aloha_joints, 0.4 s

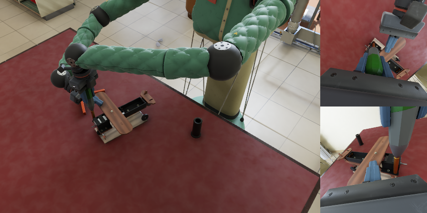R joints 47 44 -55 85 -51 74 -84, 786 -175 136, -24 91 -34, 97 26 0, 0. L joints 93 9 -100 77 -86 81 -9, 843 -155 233, 0 1 -100, -98 -22 -1, 33. Torso joints 708. Camera 1254 583 1057, -51 -44 -74, -65 76 0
[1.625, 0.156, -1.743, 1.351, -1.495, 1.420, -0.164, 0.30, 0.824, 0.768, -0.952, 1.489, -0.882, 1.296, -1.472, 0.00, 0.708]

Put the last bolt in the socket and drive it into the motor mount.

[1.623, 0.152, -1.745, 1.348, -1.499, 1.419, -0.172, 0.18, 0.824, 0.768, -0.953, 1.489, -0.884, 1.296, -1.472, 0.02, 0.707]
